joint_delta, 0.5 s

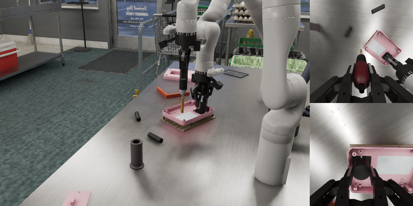R joints 33 35 -18 111 17 36 88, 347 -33 70, 0 0 -100, 50 86 0, 38. L joints 44 13 18 103 -4 65 -31, 391 145 255, 0 0 -100, 12 -99 0, 29. Camera 152 1186 579, 29 -87 -39, -95 -32 0

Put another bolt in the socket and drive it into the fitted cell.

R502506505502505494498491 L500499500499500501500471
